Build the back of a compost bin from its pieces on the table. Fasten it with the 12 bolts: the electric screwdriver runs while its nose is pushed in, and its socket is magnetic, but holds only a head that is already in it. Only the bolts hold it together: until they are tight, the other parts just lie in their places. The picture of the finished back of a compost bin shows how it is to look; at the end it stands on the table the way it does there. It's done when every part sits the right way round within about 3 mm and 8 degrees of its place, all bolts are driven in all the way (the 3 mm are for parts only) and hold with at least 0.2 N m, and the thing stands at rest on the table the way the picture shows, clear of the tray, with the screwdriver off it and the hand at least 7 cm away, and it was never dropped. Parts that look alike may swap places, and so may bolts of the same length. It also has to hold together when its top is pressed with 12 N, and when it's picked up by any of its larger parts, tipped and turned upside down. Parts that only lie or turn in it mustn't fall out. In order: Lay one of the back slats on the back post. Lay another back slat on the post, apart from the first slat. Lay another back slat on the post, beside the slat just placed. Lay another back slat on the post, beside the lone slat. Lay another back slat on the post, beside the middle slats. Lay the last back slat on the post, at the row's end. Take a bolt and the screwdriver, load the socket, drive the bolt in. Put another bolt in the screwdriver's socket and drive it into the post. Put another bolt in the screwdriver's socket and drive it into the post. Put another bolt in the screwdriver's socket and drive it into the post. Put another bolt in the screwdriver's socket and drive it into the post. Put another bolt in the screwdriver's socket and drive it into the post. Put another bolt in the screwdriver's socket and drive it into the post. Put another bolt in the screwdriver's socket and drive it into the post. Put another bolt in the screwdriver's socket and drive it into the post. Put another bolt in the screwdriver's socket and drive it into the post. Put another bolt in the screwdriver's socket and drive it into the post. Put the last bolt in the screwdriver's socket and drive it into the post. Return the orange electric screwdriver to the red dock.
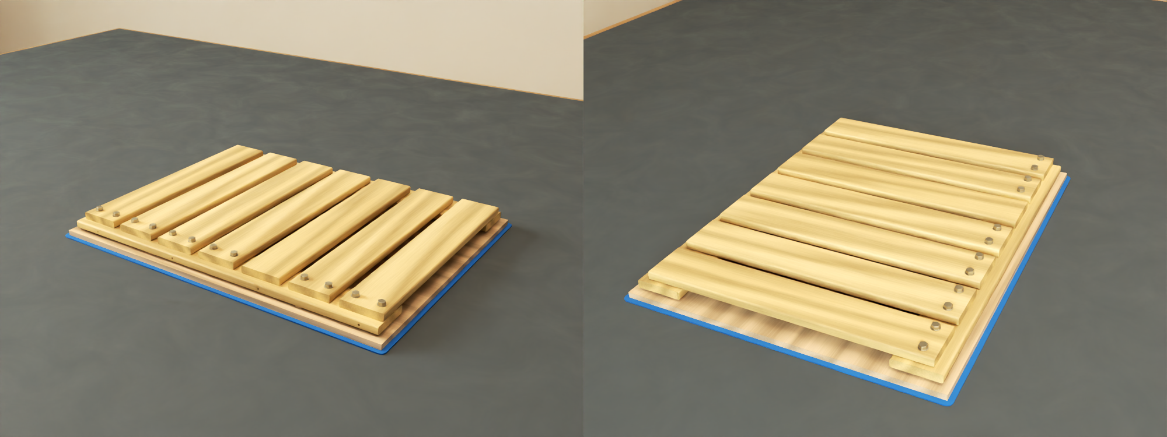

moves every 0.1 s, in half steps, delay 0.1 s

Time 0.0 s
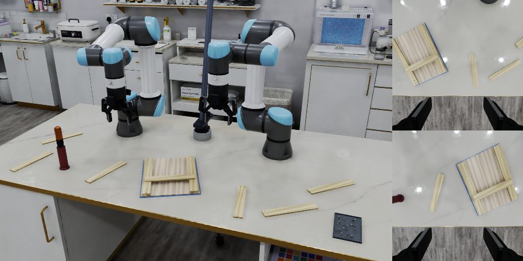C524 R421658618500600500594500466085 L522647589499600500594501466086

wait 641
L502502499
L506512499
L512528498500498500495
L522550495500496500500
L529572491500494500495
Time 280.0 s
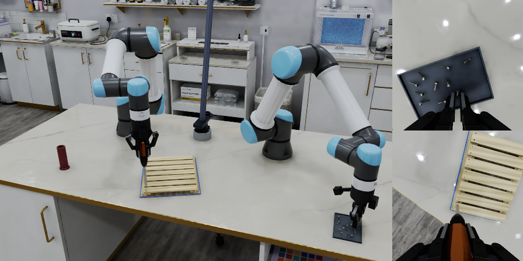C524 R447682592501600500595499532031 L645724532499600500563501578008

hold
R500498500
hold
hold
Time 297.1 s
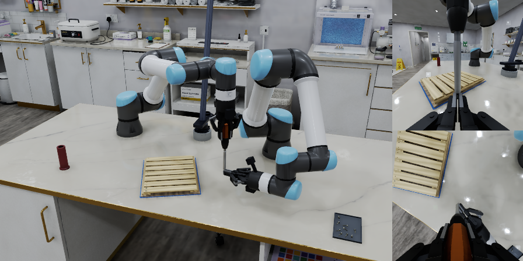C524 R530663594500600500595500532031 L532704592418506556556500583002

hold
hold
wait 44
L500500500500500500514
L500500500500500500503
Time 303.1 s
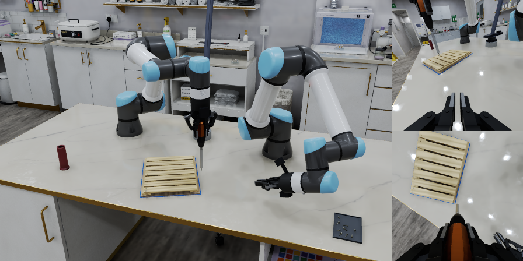C524 R500663595501600500595499532031 L567706571430542557568517571008

R403516503 L585508444469508474500
R405516502 L584508444468506472500
R403514503 L585508444468506472500
R404514508 L585508444470504471500
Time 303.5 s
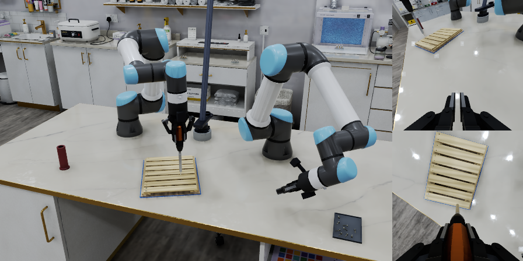C524 R479667596501600499595499532031 L586707559443567548575518564008

R402514509500500500500 L588508444469502469500
R404512508 L590508443470502466500
R410512507 L587510443472500465500
R417516507 L586510441471498464500
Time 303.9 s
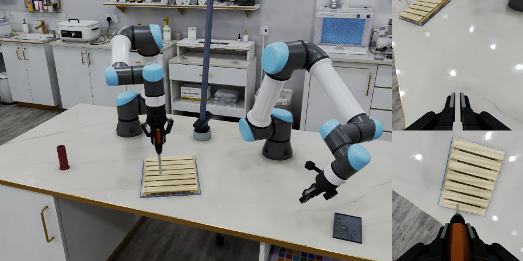C524 R458671597502600499595499532031 L606709546461587532579513560008

R434522505 L586510441471496464500
R457524501 L587510443471494464500
R479522500 L584512444472494465500
R491516500 L574514448474494469500
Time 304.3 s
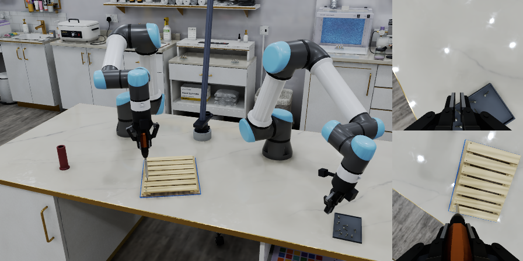C524 R447676598501600499595499532031 L625711534484598512579505561008

R498510501 L563518456478494473500
R500504500 L544520473484496479500
L526522485490496487500
L512520493
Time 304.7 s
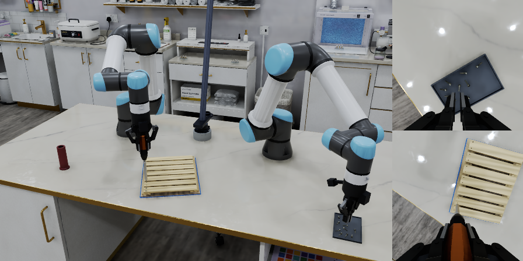C524 R447678598501600499595499532031 L635715527498600500577501564008

L503514498
hold
hold
hold
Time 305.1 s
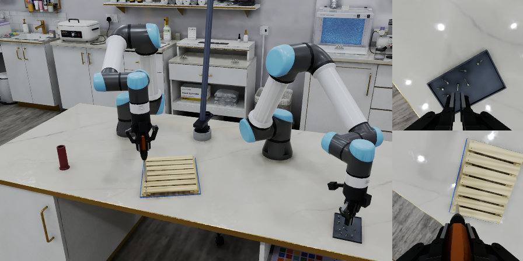C524 R447678598501600499595499532031 L636717527499600500577501564008

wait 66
L500502500500502500500
R500502500 L500508500500506500500
R500504500 L500514500500510500500
R499508503 L499520498500514500500
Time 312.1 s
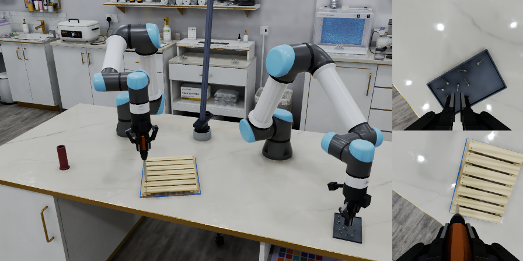C524 R447678598501600499595499532031 L636718527499600500579501561008

R499510503 L499522498500512500500
R501510502 L500518500499506498500
R500510500 L503512501
R500508500 L501510502500502500500
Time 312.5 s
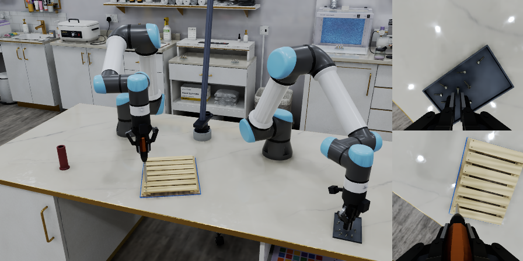C524 R447680598501600499595499532031 L636722527500600499583500556008

R498506501 L501508502
R498506501 L503504501
R500506500 L504502503
R500506500
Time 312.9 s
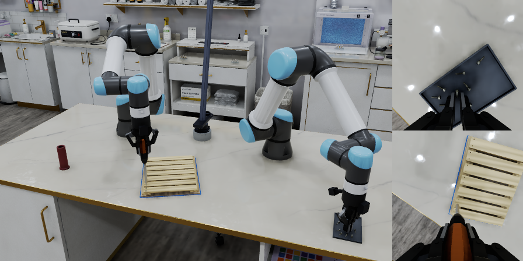C524 R447682598501600499595499532031 L636724527500600499583501555008

R501504502 L500502500
hold
hold
hold
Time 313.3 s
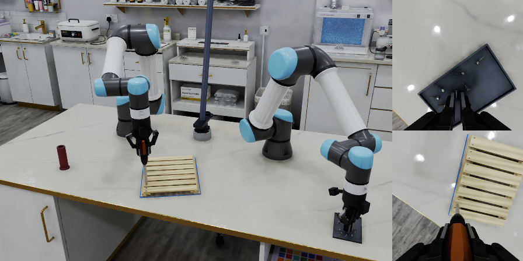C524 R447683599501600498595499532031 L636724527500600499583501555009

L500502500
hold
hold
hold
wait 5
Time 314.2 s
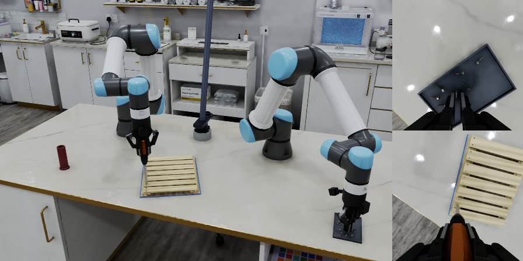C524 R447683599501600498595499532031 L636724527500600500583500555008

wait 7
R500500500 L499502498
R500502500 L495502496
R500506500 L493502495
R500512500 L493502499
R501514502 L496502505
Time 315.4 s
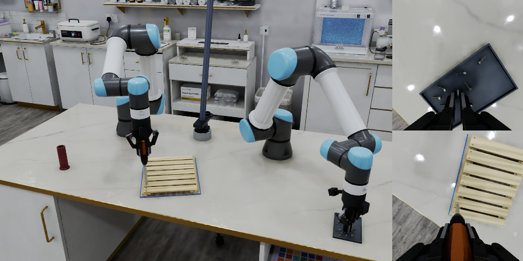C524 R447684598501600498595499532031 L635724526500600500583500555009

R501514502 L496502505
L497502504
R498510501
hold
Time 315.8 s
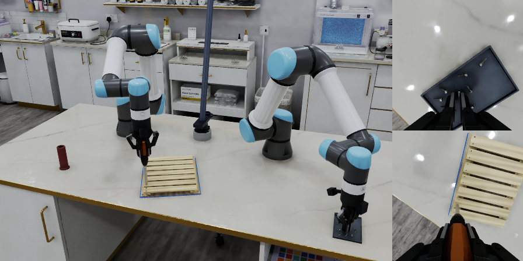C524 R447684599501600498595500532031 L635724527500600499583500555008

R498512501
L500504500500498500492
hold
hold
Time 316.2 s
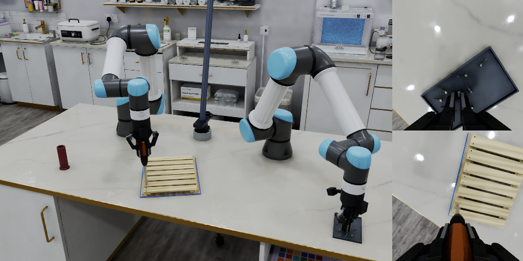C524 R447684599501600498595499532031 L635724527500600499583500556003

hold
hold
hold
R500510500
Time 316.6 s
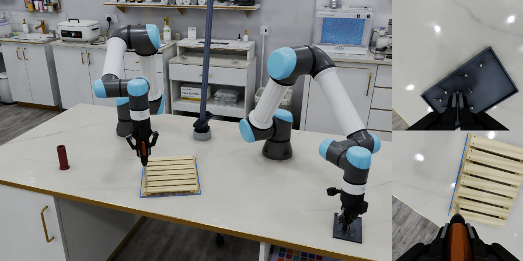C524 R447685599501600498595499532031 L635724527500600499583500556003

hold
L498502501
L498498501
L498490501
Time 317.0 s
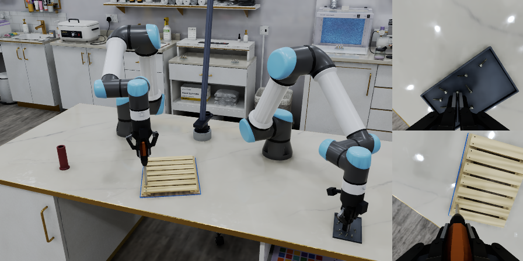C524 R447685598501600499595499532031 L634724527500600499583501556003

L500476500
L496464505501502502500
L485458510506502506500
L468460520510502513500
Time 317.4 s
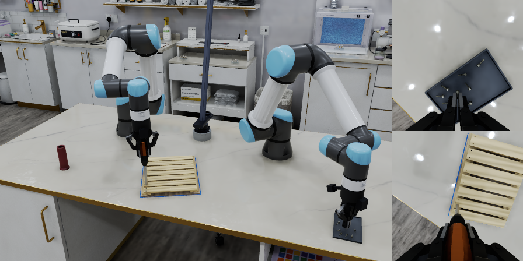C524 R447685598501600499595499532031 L634718528499600500583501555003

L447468532516504521500
L430478543523506529500
R500510500 L422486550527506533500
L417490553528504535500
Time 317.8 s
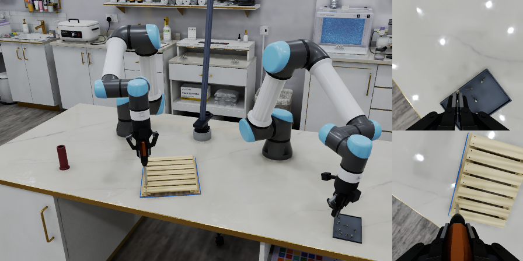C524 R447685598501600499595499532031 L621712536483598513584508553003

L412490556530502534500
L413492557530502534500
R499510503 L413496557531500535500
L414496555532498533500
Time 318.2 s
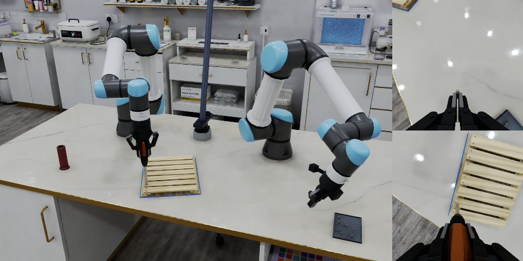C524 R447685598501600499595499532031 L603710548461586533582517554003

L410492557532496533500
L412490556531496531500
L412490556533494530500
R500510500 L409488559533492527500
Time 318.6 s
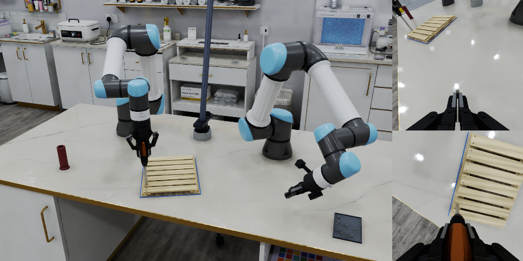C524 R447685599501600498595499532031 L583708560443566549576522561003

L413486557534492524500
L414488555534490524500
L410490557536490524500
L411492554535488522500
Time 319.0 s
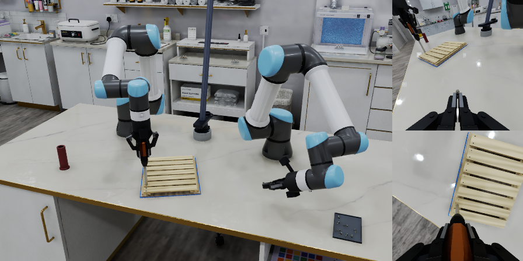C524 R447685598501600498595499532031 L564705573430541558569518571003

R500510500 L410492552536488519500
L414494550534488516500
L418494550530488513500
L426496548526488511500
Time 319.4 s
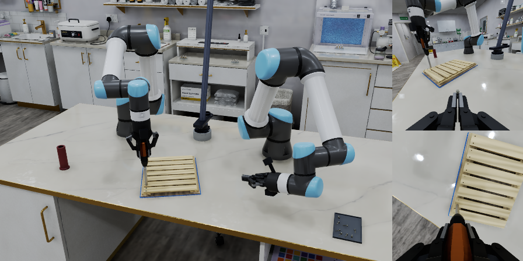C524 R447685598501600499595499532031 L545704584421517559561507579003

L440498540518492508500
R498510501 L456500531512494505500
L471502518
L486502508
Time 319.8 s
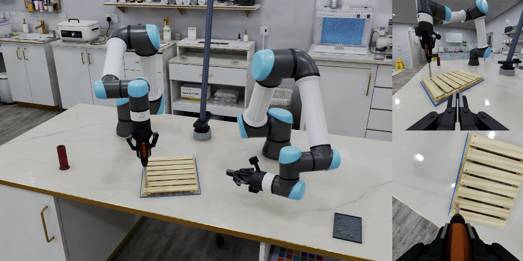C524 R447685598501600499595499532031 L533703592417506556556500583003

hold
L498500501
hold
hold
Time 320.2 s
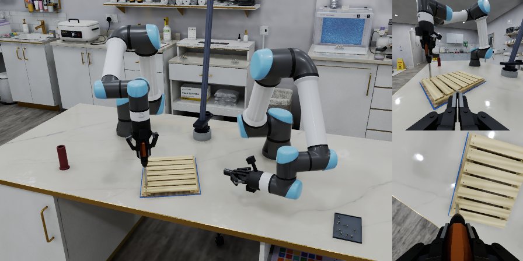C524 R447686598502600499595499532031 L532703592417506556556500583003

R500510500
hold
R500512500
hold
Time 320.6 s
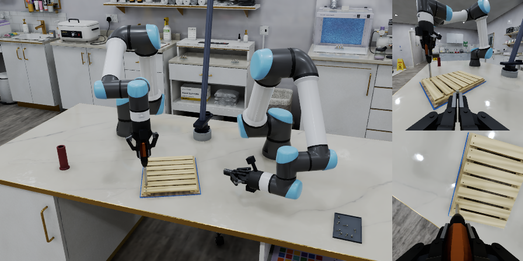C524 R447686598501600499595499532031 L532703592417506556556500583003

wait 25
R498508501
R499498503
R501484502
R512472500
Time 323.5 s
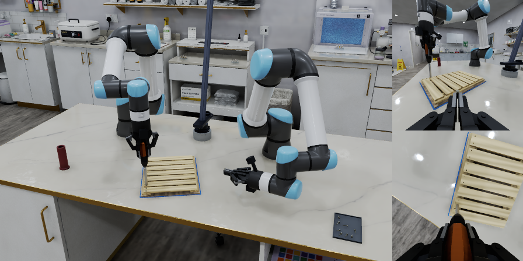C524 R447684598501600498595499532031 L532703592417506556556500583003

R528458501
R549454498
R571460495
R587464495
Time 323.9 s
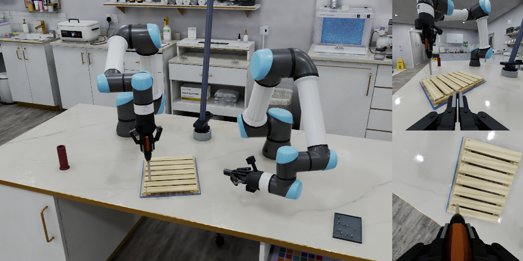C524 R455676598501600499595500532031 L532703592417506556556500583003

R596464495
R597466494
R596468492
R598468491
